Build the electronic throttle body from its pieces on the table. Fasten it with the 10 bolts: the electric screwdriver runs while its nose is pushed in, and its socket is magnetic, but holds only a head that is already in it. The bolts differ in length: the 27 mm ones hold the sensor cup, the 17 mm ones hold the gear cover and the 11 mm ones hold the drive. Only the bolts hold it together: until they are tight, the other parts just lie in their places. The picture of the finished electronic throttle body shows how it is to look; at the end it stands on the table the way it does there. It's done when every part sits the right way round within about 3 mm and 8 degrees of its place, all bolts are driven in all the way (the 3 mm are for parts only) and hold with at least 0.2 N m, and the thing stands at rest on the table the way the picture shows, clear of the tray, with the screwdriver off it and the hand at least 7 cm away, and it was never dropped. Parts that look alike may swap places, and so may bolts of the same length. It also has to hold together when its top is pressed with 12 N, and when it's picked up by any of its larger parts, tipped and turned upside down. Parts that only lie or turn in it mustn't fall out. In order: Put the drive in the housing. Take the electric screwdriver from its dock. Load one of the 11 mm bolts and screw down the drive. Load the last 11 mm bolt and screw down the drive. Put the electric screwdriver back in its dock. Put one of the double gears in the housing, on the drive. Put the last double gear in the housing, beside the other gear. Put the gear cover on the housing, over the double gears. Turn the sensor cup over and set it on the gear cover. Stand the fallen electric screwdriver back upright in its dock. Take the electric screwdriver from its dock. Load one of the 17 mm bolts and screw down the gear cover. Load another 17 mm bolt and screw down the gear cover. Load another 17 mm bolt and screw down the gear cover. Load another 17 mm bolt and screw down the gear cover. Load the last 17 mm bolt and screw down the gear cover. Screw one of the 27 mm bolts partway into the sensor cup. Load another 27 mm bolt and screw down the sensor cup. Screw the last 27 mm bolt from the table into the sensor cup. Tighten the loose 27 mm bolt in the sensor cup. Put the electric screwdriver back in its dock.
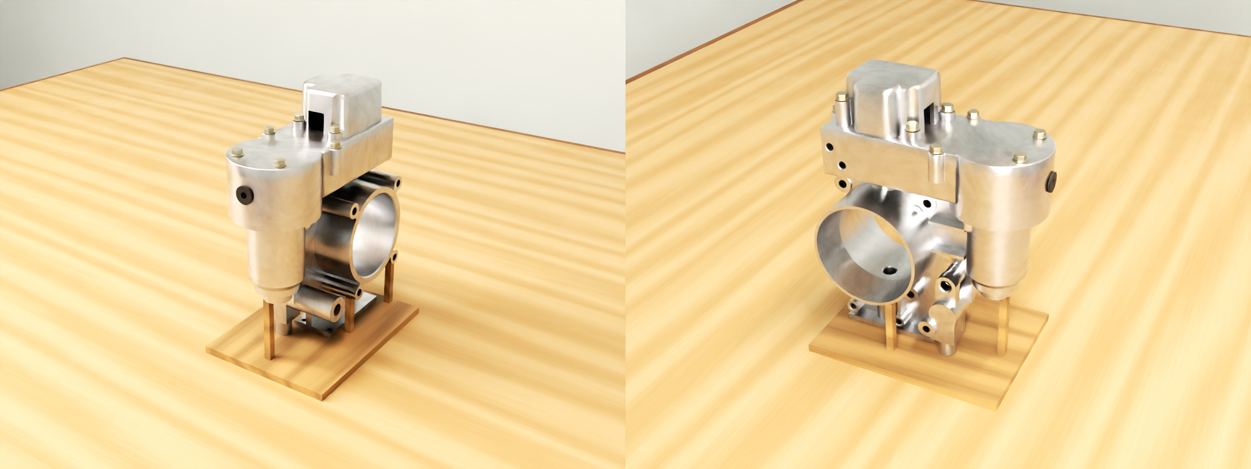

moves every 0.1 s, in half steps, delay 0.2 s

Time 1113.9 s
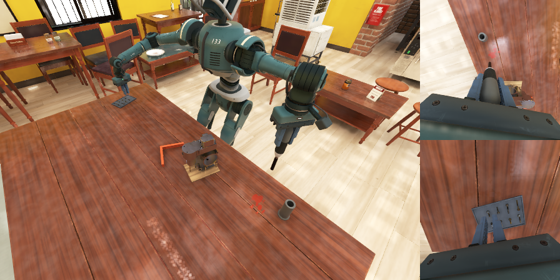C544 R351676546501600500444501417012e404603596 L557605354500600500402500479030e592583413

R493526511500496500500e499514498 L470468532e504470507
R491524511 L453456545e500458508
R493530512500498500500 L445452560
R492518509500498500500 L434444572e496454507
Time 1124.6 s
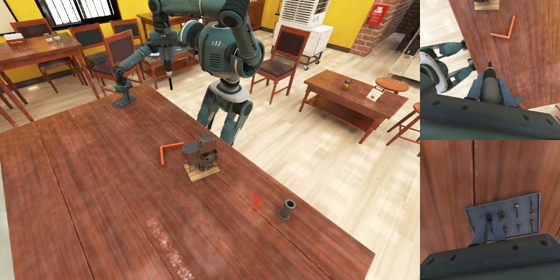C544 R349691549501600500448501415012e404609593 L451588465500600500402500479030e519531433

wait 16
R500500500500500500488
hold
hold
hold
hold
hold
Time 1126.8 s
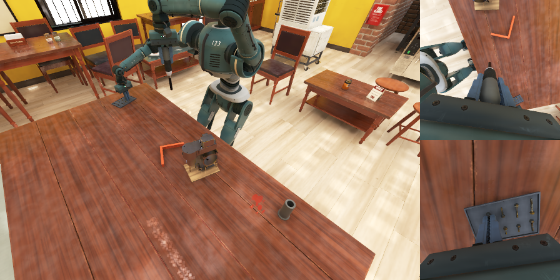C544 R348691549501600500448501415003e404609593 L451588465500600500402500479030e519531433

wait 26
R500496500
R498490501
R500480500
R504470499
R514460490497500497500
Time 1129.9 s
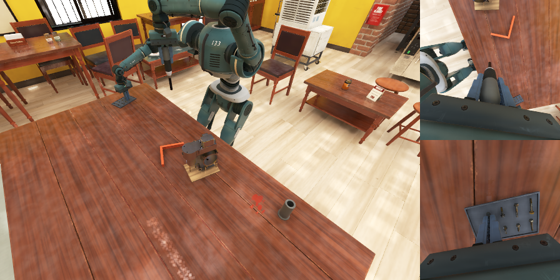C544 R348690549501600500448501415003e404609593 L451588465500600500402500479030e519531433

R525454480491502492500
R544454464488504489500
R558456451485504486500
R572460439480504481500
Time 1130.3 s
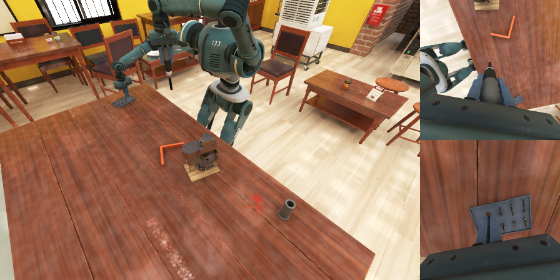C544 R351682547503600498447500415003e404606596 L451588465500600500402500479030e519531433

R579462430477506478500
R585464427476506476500
R587464426476506476500
R583464429477506473500
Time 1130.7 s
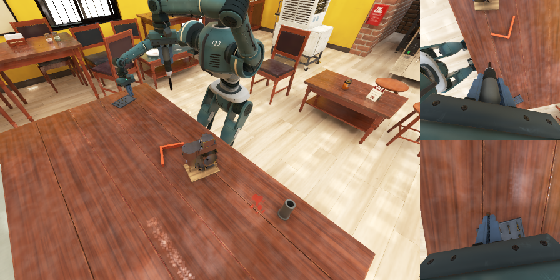C544 R366673535515598484444495417003e405603599 L451588465500600500402500479030e519531433

R581462430477506473500
R581462430477506473500
R582464432476506476500
R584464433478506475500
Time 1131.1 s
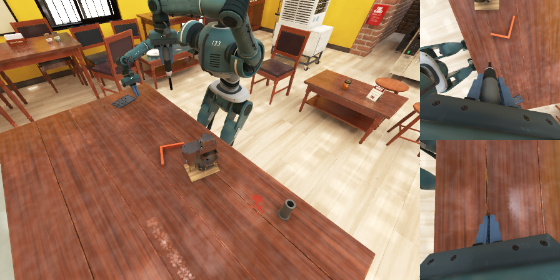C544 R384665519531589467439492421003e406604600 L451588465500600500402500479030e519531433

R587462434478506475500
R582460434477506473500e498506492
R580460432477506473500
R579460430478504475500
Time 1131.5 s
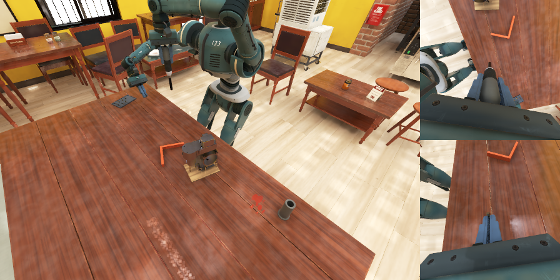C544 R402657505544576452434491425003e406606600 L451588465500600500402500479030e519531433

R584460431479504473500
R584456431479504473500
R582458434478504475500
R582458434478504475500
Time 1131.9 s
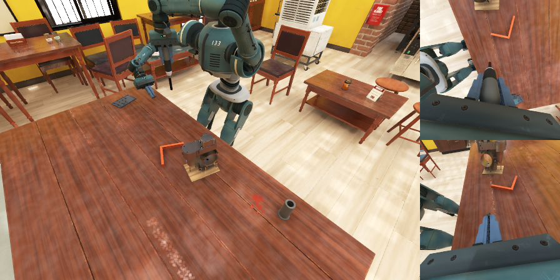C544 R419649490555557440430493429003e405609596 L451588465500600500402500479030e519531433

R581456434479504473500
R577456437482502474500
R569458444482502476500e501534454
R557464454484502482500
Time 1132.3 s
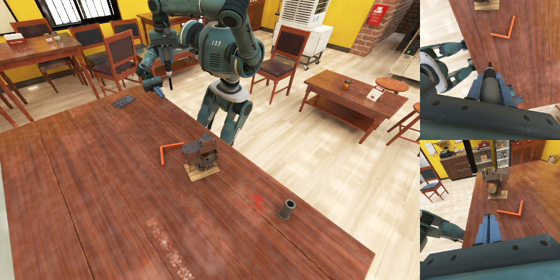C544 R437639475563536431427496432003e405617589 L451588465500600500402500479030e519531433

R544470464487502485500
R529478477493500490500
R515484487496500495500
R507492494
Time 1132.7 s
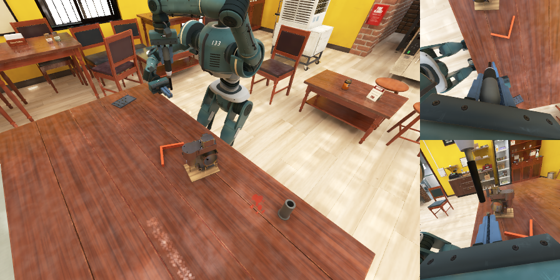C544 R449631465566518427426500433003e405624580 L451588465500600500402500479030e519531433

hold
hold
R500500500
hold
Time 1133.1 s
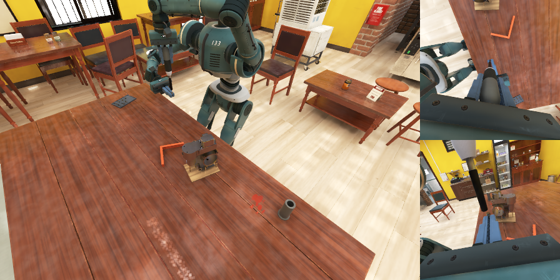C544 R452629463566515427426500433003e405625578 L451588465500600500402500479030e519531433

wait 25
R499496504
R498492507
R498490509
R498490507
R499490504
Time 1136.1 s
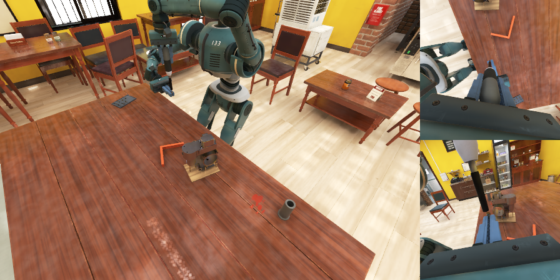C544 R451628464566516427426500433003e405624579 L451588465500600500402500479030e519531433

R501492502
R501494498
R501496498
R502496499
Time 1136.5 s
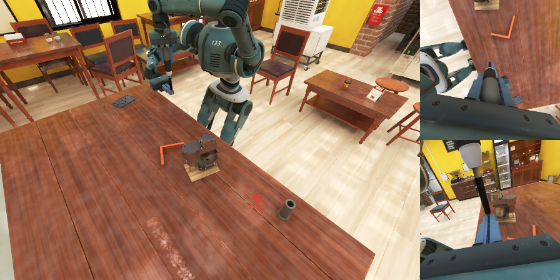C544 R451627465566516427426500433003e405623580 L451588465500600500402500479030e519531433

R503496503
R501496504
R499496502
R496496499
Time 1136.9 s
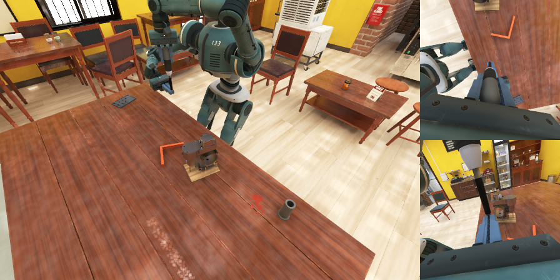C544 R451626465566516427426500433003e405623580 L451587465501600500402501479030e519531433

L500502500498502501500
R499496496 L500502500500516500500
R503496497 L500502500500532500500
L500502500500552500500
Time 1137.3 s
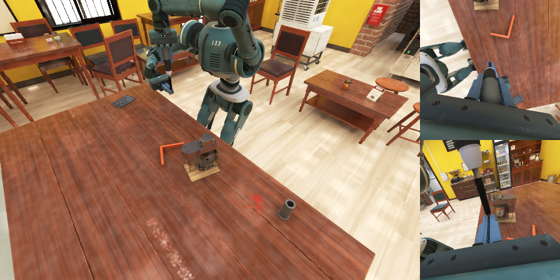C544 R451626465566516427426500433003e405623580 L451587465500600499402500481030e519531433

R502498501 L498502501500570500500
R501498502 L498502501502582499500
L498500501500590500500
L498498501500594500500
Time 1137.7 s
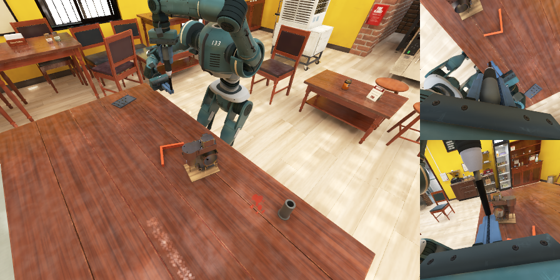C544 R451626465566516427426500433003e405623579 L450587465500600499403501523030e517534430

L499498502500594500500
L499498502500586500500
L498498501499574502500
L498498501501544502500
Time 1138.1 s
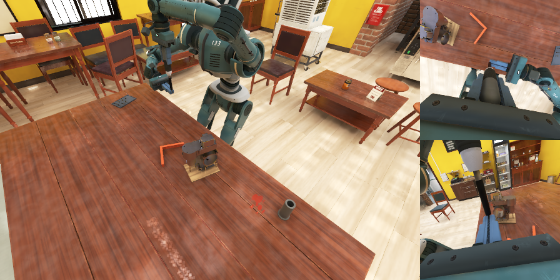C544 R451626465566515427426500433003e405623579 L450587465500600499439501579030e514540426

L500498500500516500500
R501500502
hold
Re527548498 Le485530486
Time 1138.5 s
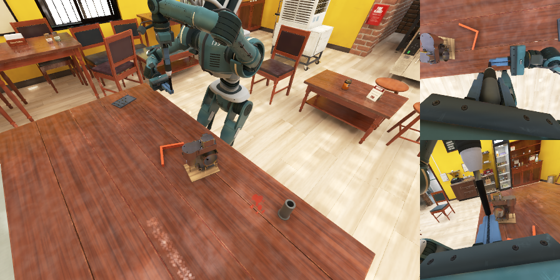C544 R451626465566515427426500433002e405623580 L450587465500600499463501593030e513543424

hold
hold
L500498500499500502500
hold
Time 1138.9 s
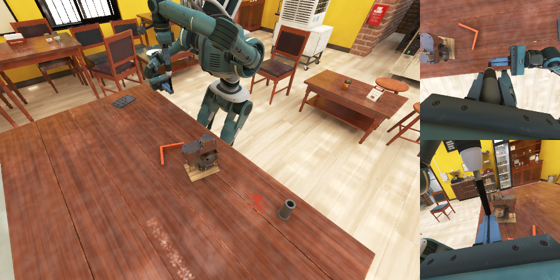C544 R451626465566516427426500433002e408629579 L450587465500600499462500593030e511547423

hold
hold
hold
hold
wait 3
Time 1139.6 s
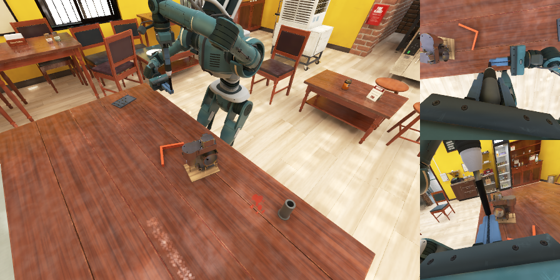C544 R451626465566515427426500433002e408629579 L450587465499600499462501593030e511547423

hold
hold
hold
hold
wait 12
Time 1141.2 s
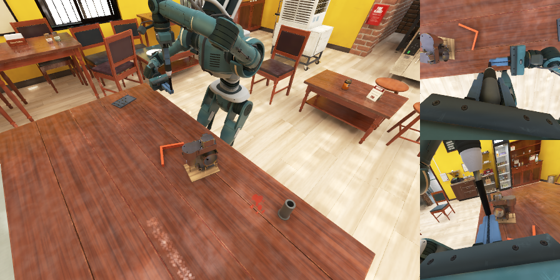C544 R451626465566515427426500433002e408629579 L450587465499600499463501593030e511547423

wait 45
R502500499500500500514
R502500499500500500504
R500500500500500500505
hold
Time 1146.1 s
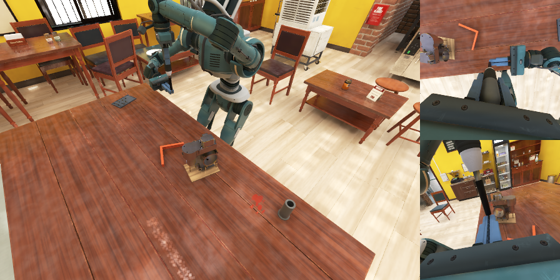C544 R451626465566515426426500433003e408629579 L450587465499600499462501593030e511547423

R500500500500500500503
hold
R501500502 L500498500
R495500506
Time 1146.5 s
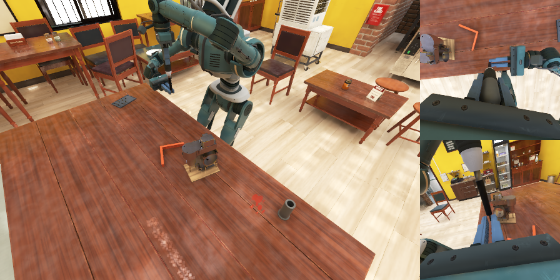C544 R451626465566515427426500433008e408629579 L450587465499600499462501593030e511547423

R490498509
R484498517 L505498494
R478498525504500499500 L511500488
R466502533511504497500 L522500477
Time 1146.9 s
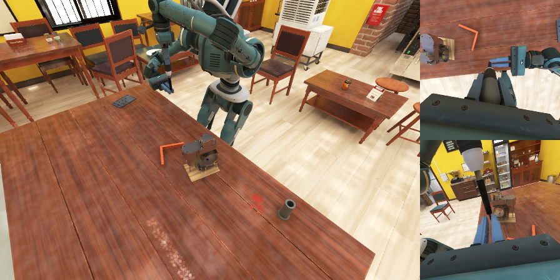C544 R450625466566515426426500433008e408629580 L450587465499600499462501593030e511547423

R456508540522506491500 L531500466
R443520548535510485500 L543502449
R432532554545514482500 L553506434
R427540555556518479500 L561508423
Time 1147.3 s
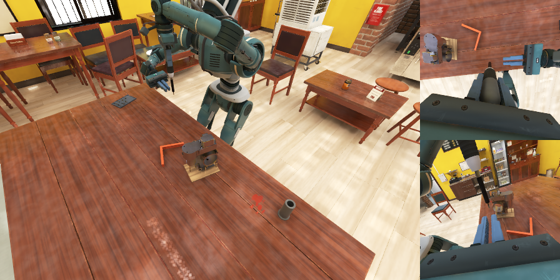C544 R443626473565520426424509435008e408624588 L454588460499600499462501593030e516548419

R424544554563522475505 L566506420
R422546554565526474500 L568506421
R422550554566530476500 L569506423e588526474
R426550551563534479500 L571506423
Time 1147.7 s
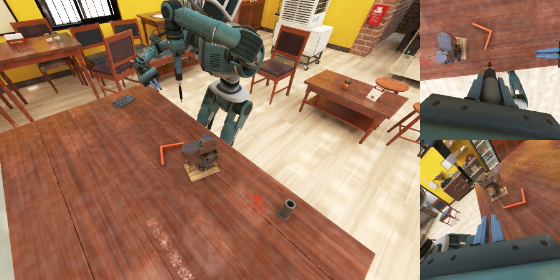C544 R428634484560538430421543456009e407613597 L467590445499600499462500593030e531553410

R426548551561538482500 L571506423
R424548552561542482500 L572506420
R420550553560546484500 L572506420
R419550556557550487503 L567506424
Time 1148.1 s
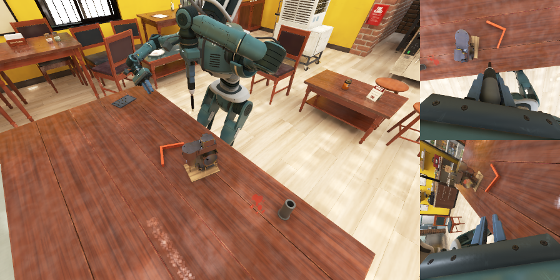C544 R412644496552560439425567502013e407606601 L482591428499600499462500593030e550560405

R419550558555554490500 L562508429
R420550559553556490496 L554514438e557524508
R419550558552556493500 L547520448
R417546556549558496500 L535530463
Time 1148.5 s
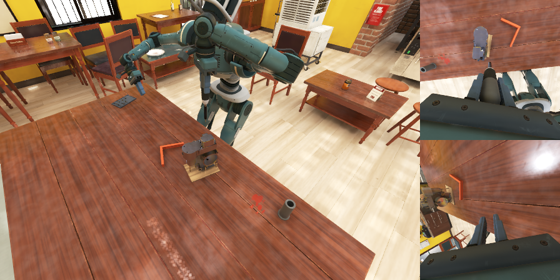C544 R394655508539579452444562555016e406603601 L496593411499600499463500593030e566568404

R417546556546560499500 L522540475
R419546556543564504500 L511542486
R420546555540564507500e491498484 L503534495
R420544555534566511500 L500526500
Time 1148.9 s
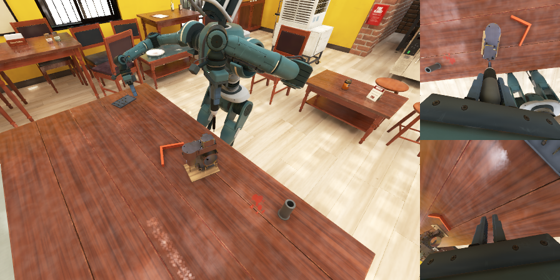C544 R376665520526592469479536591012e405604598 L504600403499600499463501593030e575573406

R420542555533566513500 L499516502
R431544548529558512500 L499508502
R443544540524550512500
R457540532517538509500
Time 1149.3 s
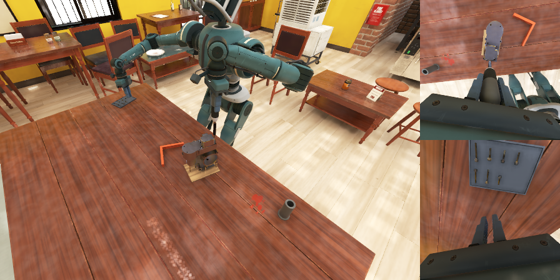C544 R359675532509599487524511596012e403604595 L505606402499600499463501593030e576576406

R470534524512526507500
R483526513507514504500
R493516506503506503500
R501508502
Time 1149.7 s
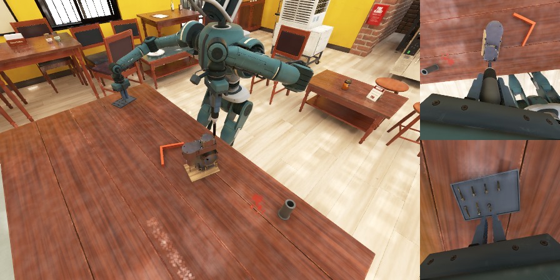C544 R349683540501600500551500586012e402608590 L505607402499600499462501593030e576576406

hold
hold
hold
hold
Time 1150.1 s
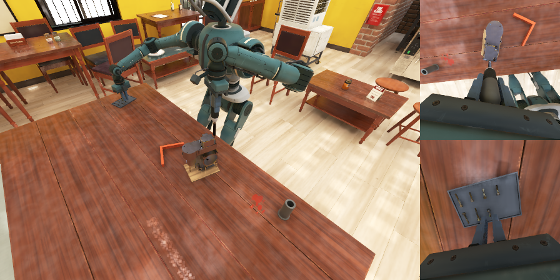C544 R349686541500600501554500584012e402608589 L504607402499600499462501593030e576576406

hold
hold
hold
hold
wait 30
